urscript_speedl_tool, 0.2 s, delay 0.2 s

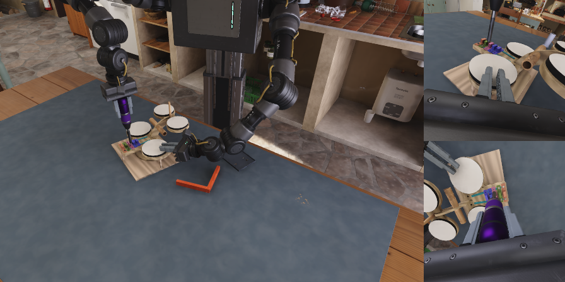R -318 589 912, 0 100 0, -82 0 -58, 34. L -184 733 888, -92 22 33, 34 0 94, 9. Camera 823, 0 62 78, 100 0 0

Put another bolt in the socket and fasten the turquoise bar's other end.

speedl(in_tool([0.000, 0.003, 0.014, 0.00, 0.00, 0.00]), a=5) # right
rq_move(197) # right
speedl(in_tool([0.000, 0.000, 0.000, 0.00, 0.00, 0.00]), a=5) # left
rq_move(232) # left
